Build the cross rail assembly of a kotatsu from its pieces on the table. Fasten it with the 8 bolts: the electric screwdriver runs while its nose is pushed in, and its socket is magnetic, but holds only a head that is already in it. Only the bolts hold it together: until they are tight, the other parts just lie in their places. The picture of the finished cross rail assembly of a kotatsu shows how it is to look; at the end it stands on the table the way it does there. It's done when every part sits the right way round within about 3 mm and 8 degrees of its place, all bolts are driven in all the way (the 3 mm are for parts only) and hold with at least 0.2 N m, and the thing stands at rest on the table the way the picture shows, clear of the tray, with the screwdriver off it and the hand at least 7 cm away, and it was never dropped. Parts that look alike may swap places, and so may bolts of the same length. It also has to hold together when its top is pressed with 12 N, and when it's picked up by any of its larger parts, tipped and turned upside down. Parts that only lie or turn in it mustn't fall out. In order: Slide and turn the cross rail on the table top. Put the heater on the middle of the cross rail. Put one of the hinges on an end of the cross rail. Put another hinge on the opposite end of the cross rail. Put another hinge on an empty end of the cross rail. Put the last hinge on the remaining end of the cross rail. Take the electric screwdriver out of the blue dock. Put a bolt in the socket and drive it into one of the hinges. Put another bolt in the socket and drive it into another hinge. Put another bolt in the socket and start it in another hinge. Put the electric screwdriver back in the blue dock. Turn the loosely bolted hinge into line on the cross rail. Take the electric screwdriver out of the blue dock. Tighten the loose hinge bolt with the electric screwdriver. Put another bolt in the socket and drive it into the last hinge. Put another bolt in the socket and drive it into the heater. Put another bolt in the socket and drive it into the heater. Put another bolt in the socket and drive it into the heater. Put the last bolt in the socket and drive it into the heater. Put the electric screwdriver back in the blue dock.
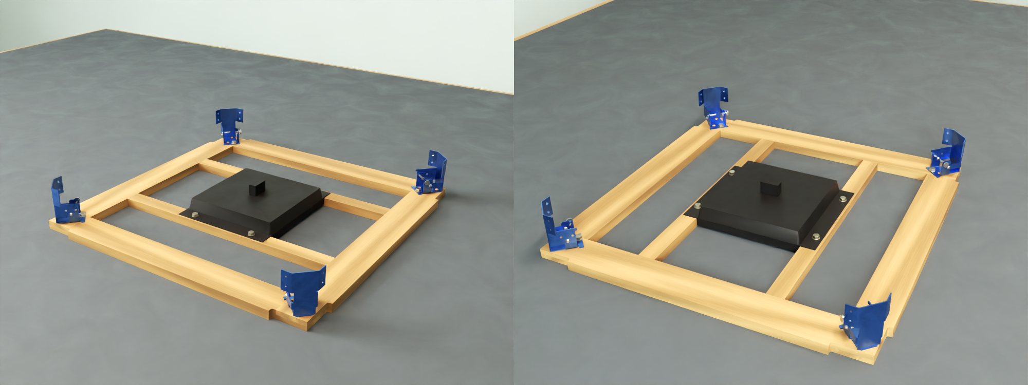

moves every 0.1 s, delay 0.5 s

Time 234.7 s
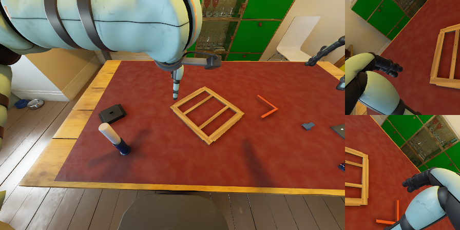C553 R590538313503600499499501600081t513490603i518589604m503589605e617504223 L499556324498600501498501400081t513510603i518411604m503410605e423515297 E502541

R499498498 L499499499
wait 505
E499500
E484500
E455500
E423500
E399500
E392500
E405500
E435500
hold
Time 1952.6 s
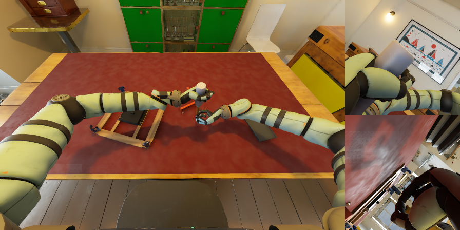C557 R529617330419520555447517417000t515535590i516545591m506538553e613570275 L531574317577494437440525424000t531445585i516471561m505472560e418569298 E500546

hold
hold
Lm499490487
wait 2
Lt497496498
R500497499
R500495499
hold
Lm501490488
R499500499i500496498
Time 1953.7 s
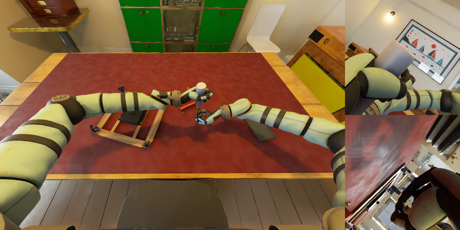C557 R529617330419520555447517417000t515535590i516545591m506538553e613570275 L531574317577494437440525424000t530445585i516471561m504472560e418569298 E500546

R499501499
R499502499
R499502499 L499497499501500500500
hold
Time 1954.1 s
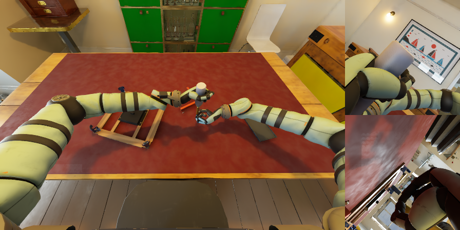C557 R529616330419520555447517417000t515535590i516545591m506538553e613570275 L531574317577494437440525424000t530445586i516471561m504472560e418569298 E500546

R499499499t500503499i501497499m500500501 L499498498t498495497
Ri501496498
L499498499
Rt500504498m500500499 Lt499495497
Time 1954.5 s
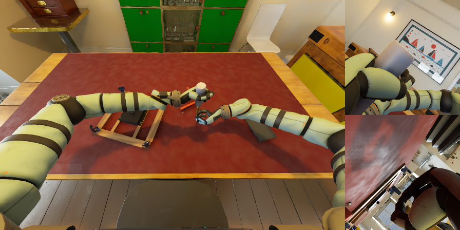C557 R529617330419520555447517417000t516535589i516544591m506538553e613571275 L531574317577494437440525424000t530445586i516471561m505472560e418569298 E500546

Rm500500499
hold
Lm500491487
hold
R500498499
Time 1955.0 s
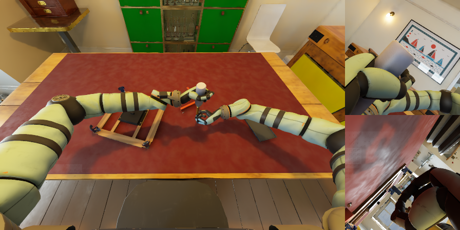C557 R529617330419520555447517417000t516535590i516544591m506538553e613571275 L531574317577494437440525424000t530445585i516471561m505472560e418569298 E500546

R502500500 Lm499490487
R506501501
R512501502
R516500503
R516499503
R514498503
R511498503 Lm500490488
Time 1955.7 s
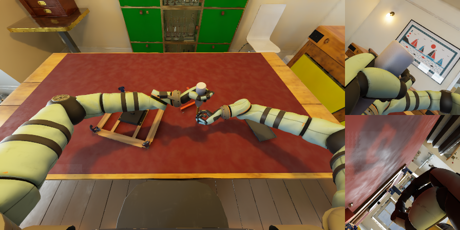C557 R530618330419520555447517417000t516535590i516544591m506538553e613571275 L531574317577494437440525424000t531445585i516471561m504472560e418569298 E500546

R507499502
hold
Lm501490488
hold
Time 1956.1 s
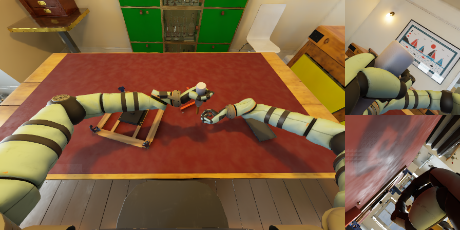C557 R537618332419520555447517417000t516535590i516544591m506538552e614570273 L531574317577494437440525424000t531445585i516471561m504472560e418569298 E500546

hold
hold
hold
hold
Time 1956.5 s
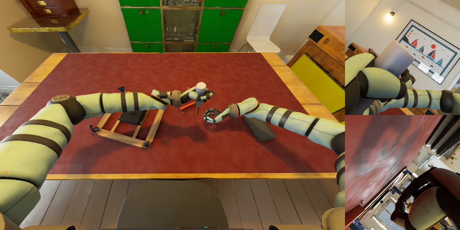C557 R539619333419520555447517417000t516535590i516544591m506538552e615570273 L531574317577494437440525424000t531445585i516471561m505472560e418569298 E500546

hold
hold
hold
hold
Lm499491487
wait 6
Lm500490488
Lt498495497
Lm501490488
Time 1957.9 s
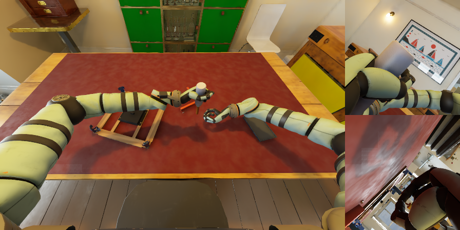C557 R539619333419520555447517417000t516535590i516544591m506538552e615570273 L531574317577494437440525424000t531445585i516471561m504472560e418569298 E500546

hold
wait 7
Lm500490487
hold
hold
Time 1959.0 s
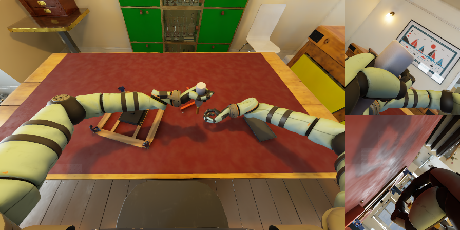C557 R539619333419520555447517417000t516535590i516544591m506538552e615570273 L531574317577494437440525424000t530445585i516471561m505472560e418569298 E500546

hold
Lm499490487
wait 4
Lt497495497
hold
hold
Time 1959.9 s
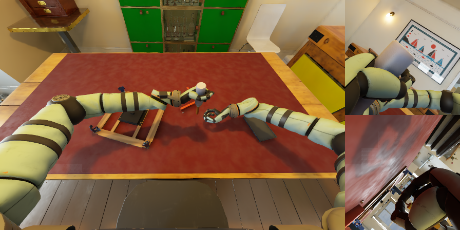C557 R539619333419520555447517417000t516535590i516544591m506538552e615570273 L531574317577494437440525424000t530445585i516471561m504472560e418569298 E500546

Lm501490487
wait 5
Lt498495497i502492485
hold
hold
hold
hold
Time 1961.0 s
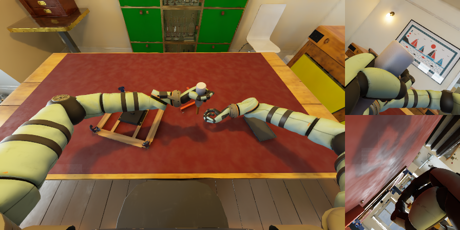C557 R539619333419520555447517417000t516535590i516544591m506538552e615570273 L531574317577494437440525424000t530445585i516471561m505472560e418569298 E500546

hold
Lt499495497
R502497498t499503498i500497498m500500501 L498494498m500490488
R505496496t499499500i500501500m500499505 L497490497
R506488495t499495501i499504501m500501506 L489488498500499501500
R506476495t499494501i499505501m500499508 L477489500500497501500
R513469494m500500506 L465492502499495501500
R524468491m500499503 L456497505498494501500m499491487
R531468490m500500502 L452499506498494501500
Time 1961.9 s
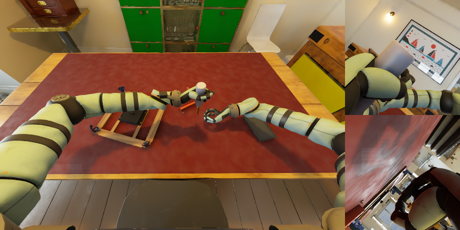C557 R540618333419520555447517417000t516535590i516544591m506538553e615569272 L530573317577494437440525424000t531445585i516471561m505472560e417569298 E500546

R535469490t500499500 L451499507498494501500
R534471491 L451499507498494501500
R530474491 L451499507498494501500
R522480493 L450499507498493501500
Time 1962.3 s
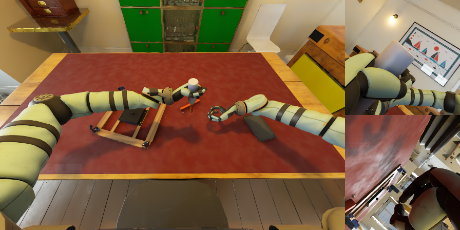C557 R546608330419520555447517417000t515530590i515549592m506537561e621561267 L519570318581495442444523420000t531445585i516471561m505472560e403566293 E500546

R513488496 L449500507498493502500m500490488
R506493498 L449500507498494502500
L450500507497494501500
L450500508497494501500
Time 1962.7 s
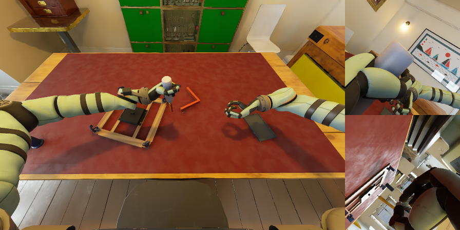C557 R561596327419520556447517417001t514529590i515550592m506537562e627550259 L498570321587494451452519414000t531445585i516471561m504472560e387561283 E500546

R500499499 L450500508498494501500m501490488
L451500508498493502500
L451501507498493502500
L453503506498494501500
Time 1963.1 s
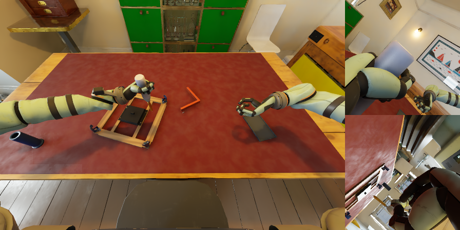C557 R567591326419520555447517417001t514529590i515550592m506537562e627548258 L475571325592495461462514409000t531445585i516471561m504472560e376554271 E500546

L457507505498494501500
L469515504499496501500
L484523502499498501500
L494524500
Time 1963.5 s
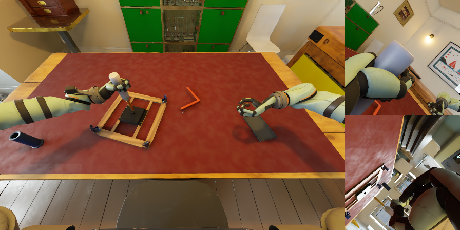C557 R567591326419520555447517417001t514529590i515550592m506537562e627548258 L451572329596495472473509404000t531445585i517471560m505472560e370547261 E500546

L498517499
R500498498 L500508499
L501502498m500490488
hold
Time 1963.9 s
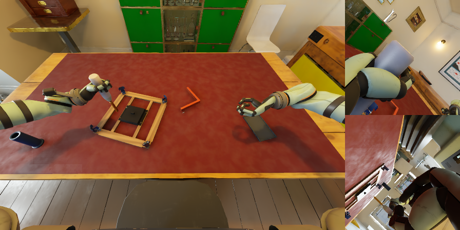C557 R567591326419520555447517417001t514529590i515550592m506537562e628548258 L437577331598496478479507403000t531445585i517471560m505472560e369548258 E500546

hold
hold
Lm499490488
Lt498496498
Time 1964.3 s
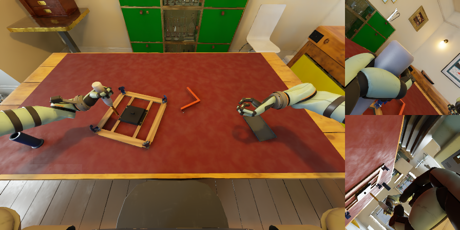C557 R567591326419520555447517417001t514529590i515550592m506537562e628548257 L436584331598496479479507402000t531445585i517471560m505472560e369552259 E500546

hold
hold
hold
hold
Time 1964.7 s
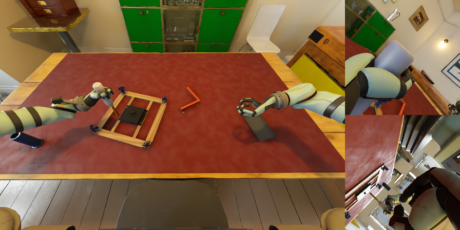C557 R567591326419520555447517417001t514529590i515550592m506537562e628548258 L437585331598496479479506402000t531445585i517471560m505472560e369552259 E500546

Lm500490488
hold
hold
Lm501490488
Lt497495497
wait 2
